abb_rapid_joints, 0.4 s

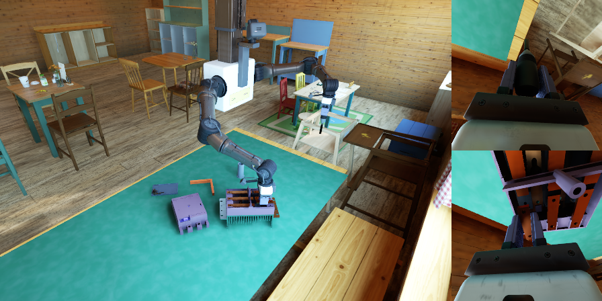R joints 74 50 -91 62 86 -73 -30, 605 -463 162, 0 -2 -100, -68 73 -1, 18. L joints 101 50 -104 99 96 -84 -119, 542 285 346, 0 0 -100, -23 97 0, 37. Torso joints 409. Base. Camera 1094 -1302 1024, -56 64 -53, 76 66 0
T_ROB_R: MoveAbsJ [73.6,49.7,-91.1,62.0,85.9,-73.1,-30.0], vmax, fine, tool0;
T_ROB_R: g_MoveTo 17.7;
T_ROB_L: MoveAbsJ [101.0,50.1,-103.6,98.7,96.0,-84.0,-119.3], vmax, fine, tool0;
T_ROB_L: g_MoveTo 36.7;
Set_torso [409.2];
Set_base [0.0,0.0,0.0];

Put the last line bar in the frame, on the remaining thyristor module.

T_ROB_R: MoveAbsJ [72.2,49.0,-90.5,60.7,86.7,-71.8,-30.9], vmax, fine, tool0;
T_ROB_R: g_MoveTo 0.0;
T_ROB_L: MoveAbsJ [101.1,50.1,-103.6,98.7,96.1,-84.1,-119.4], vmax, fine, tool0;
T_ROB_L: g_MoveTo 0.5;
